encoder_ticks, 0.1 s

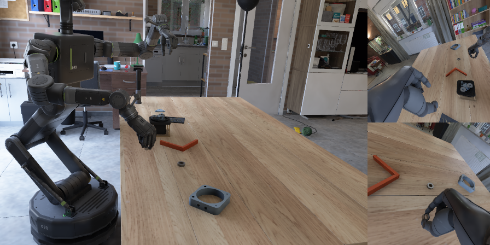R joints 64 44 -61 68 64 -53 26, 639 -312 62, -4 18 -98, 100 -3 -5, 6, tips 15 31 124, 16 60 126, 7 44 67, -10 41 59, -21 40 54. L joints 86 54 -46 103 88 -79 22, 503 202 391, 7 -27 -96, -87 46 -19, 22, tips 15 -21 125, 16 -72 126, 6 -43 74, -10 -40 66, -21 -39 60. Torso joints 265. Base. Camera 1132 -1343 536, -30 90 -31, 94 33 5
2780,2550,1351,2819,2776,1440,2339,6,15,31,124,16,60,126,7,44,67,-10,41,59,-21,40,54,3029,2664,1522,3220,3046,1151,2302,22,15,-21,125,16,-72,126,6,-43,74,-10,-40,66,-21,-39,60,265,0,0,2048

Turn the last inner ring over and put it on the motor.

2770,2554,1389,2817,2868,1418,2335,0,16,37,122,16,55,124,6,44,67,-11,42,59,-21,40,54,3022,2622,1547,3195,3074,1214,2291,13,16,-28,123,17,-60,123,6,-43,73,-10,-41,65,-21,-39,59,265,0,0,2048
